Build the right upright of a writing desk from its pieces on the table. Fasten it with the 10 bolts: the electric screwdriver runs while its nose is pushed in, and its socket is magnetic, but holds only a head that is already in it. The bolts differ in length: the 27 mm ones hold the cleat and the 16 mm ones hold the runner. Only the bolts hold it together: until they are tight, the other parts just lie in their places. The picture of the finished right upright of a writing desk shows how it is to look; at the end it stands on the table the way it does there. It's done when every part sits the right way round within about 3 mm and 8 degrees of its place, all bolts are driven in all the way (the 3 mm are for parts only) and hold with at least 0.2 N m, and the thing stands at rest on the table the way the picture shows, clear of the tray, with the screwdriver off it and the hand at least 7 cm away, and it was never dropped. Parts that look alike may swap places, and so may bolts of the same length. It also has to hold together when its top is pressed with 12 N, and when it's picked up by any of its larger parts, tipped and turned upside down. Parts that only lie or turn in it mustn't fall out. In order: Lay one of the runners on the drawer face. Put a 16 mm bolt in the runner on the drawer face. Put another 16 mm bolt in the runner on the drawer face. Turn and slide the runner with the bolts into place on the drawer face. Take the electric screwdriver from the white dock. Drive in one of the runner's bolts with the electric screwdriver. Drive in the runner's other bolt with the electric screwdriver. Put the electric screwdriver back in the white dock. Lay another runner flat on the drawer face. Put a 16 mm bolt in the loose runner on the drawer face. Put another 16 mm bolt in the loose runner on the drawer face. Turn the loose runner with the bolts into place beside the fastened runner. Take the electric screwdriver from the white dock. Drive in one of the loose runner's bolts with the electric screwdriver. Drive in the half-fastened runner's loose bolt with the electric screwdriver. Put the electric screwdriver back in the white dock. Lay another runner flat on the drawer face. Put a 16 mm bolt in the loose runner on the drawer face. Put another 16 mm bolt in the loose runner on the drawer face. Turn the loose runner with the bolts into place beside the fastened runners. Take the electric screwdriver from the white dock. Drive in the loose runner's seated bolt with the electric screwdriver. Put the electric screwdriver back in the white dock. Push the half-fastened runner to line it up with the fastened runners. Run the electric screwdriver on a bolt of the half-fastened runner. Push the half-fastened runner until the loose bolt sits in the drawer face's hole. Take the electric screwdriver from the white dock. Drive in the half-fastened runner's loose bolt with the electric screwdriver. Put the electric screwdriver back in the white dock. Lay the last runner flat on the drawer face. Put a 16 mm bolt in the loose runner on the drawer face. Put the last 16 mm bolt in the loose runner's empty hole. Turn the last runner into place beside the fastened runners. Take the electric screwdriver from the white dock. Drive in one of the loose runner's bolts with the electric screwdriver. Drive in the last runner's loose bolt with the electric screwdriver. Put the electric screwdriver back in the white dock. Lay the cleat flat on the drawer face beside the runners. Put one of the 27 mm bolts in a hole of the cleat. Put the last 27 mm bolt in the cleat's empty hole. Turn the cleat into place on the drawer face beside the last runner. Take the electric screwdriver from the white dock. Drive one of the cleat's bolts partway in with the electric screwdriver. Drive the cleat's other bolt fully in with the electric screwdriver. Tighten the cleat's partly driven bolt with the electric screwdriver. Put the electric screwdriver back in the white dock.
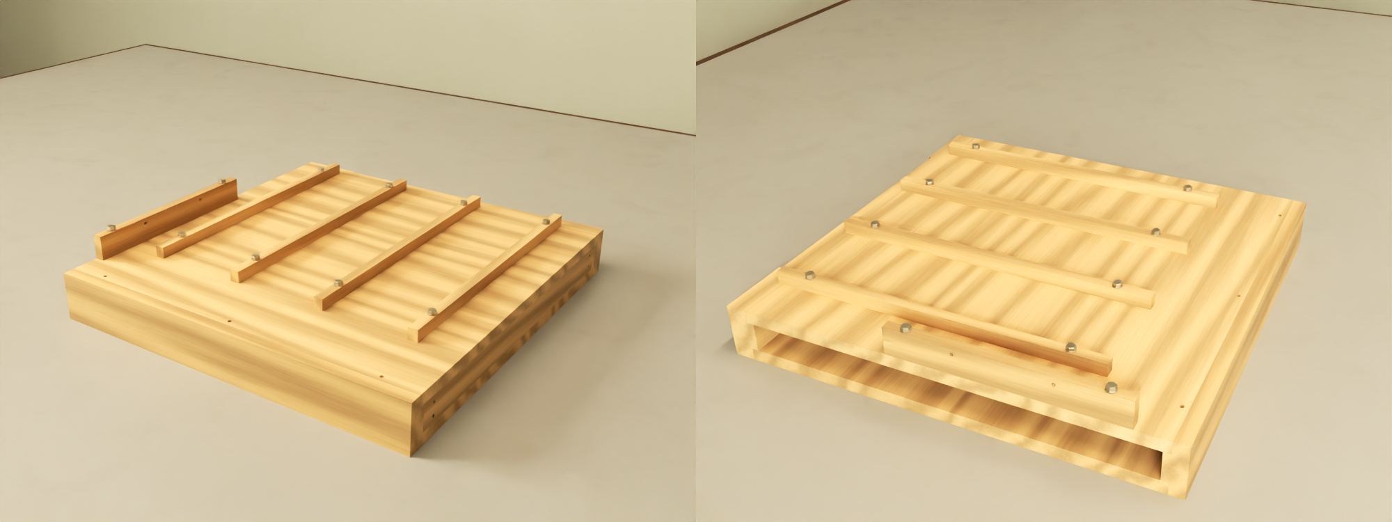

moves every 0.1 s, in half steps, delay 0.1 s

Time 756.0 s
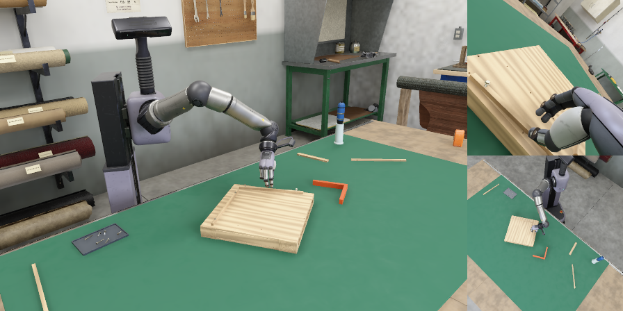C522 R529647549505599491471493405019t512524604i519556605m505555605r492534556e469565565

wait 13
R498506504500504500500
R496520503498510499500
R496528504498512499500e516522504
R496530503
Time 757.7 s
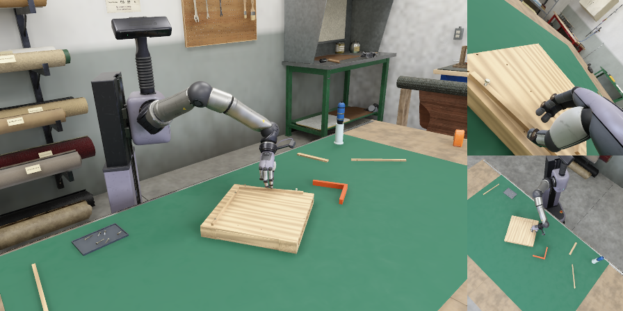C522 R529648549505599491468493405020t513523605i519556605m505555605r492534556e470566565

R499524502
hold
hold
hold
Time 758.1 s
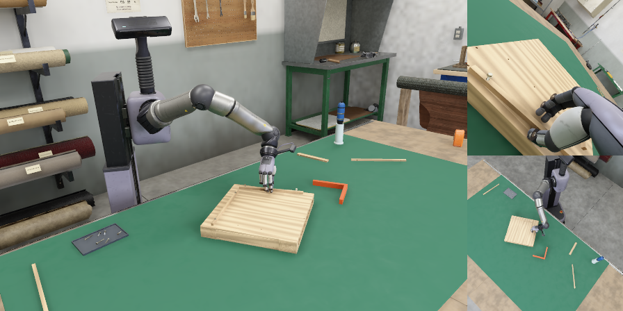C522 R529652549505599490466492406020t512523604i519556605m505555605r492534556e472569566

R497502501
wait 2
Rt500505500i500495500m500496500
hold
R499500502t500505500i500495500m500495500
Rt500505500i500494500m500495500
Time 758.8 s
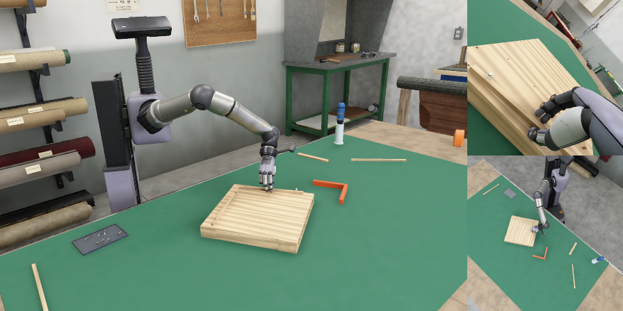C522 R529652550505599490466493406014t513525605i519552606m505552605r492534556e472569566

Rt500505500i500495500m500495500
Rt500505500i500494500m500495500
Rt500506500i500494500m500495500
Rt500504498i500498499m500499499r500500499
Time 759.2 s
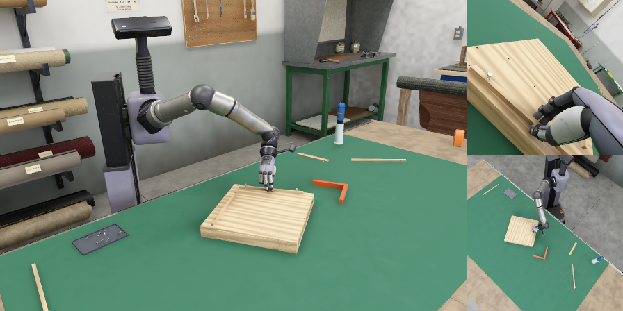C522 R529652550505599490466493406005t513529605i520547606m505547606r492534556e472569566

Rt500505498i500499498r500500498
hold
Rr500500498
Rt500504499r500500498
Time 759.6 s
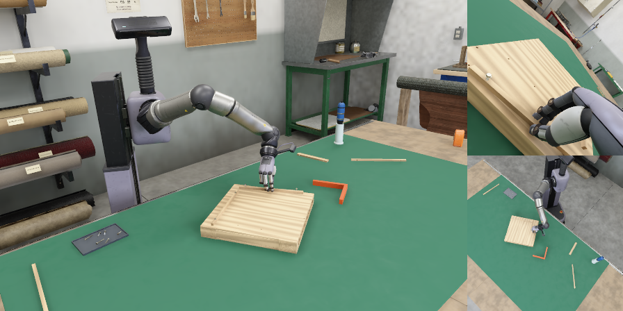C522 R529652550505599490466493406005t513529605i520546606m505547605r492534554e472569566

hold
Ri499498500r500501499
hold
hold
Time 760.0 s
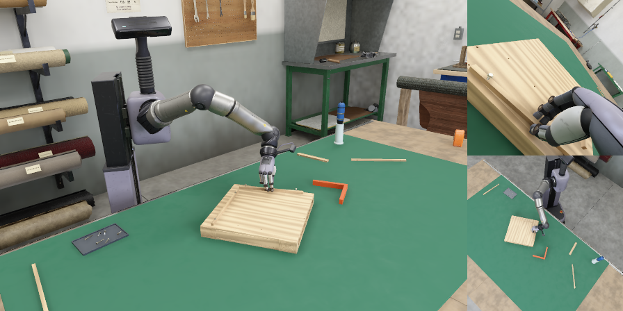C522 R529652550505599490466493406005t513530605i520547605m505548605r492534552e472569566

hold
hold
hold
hold
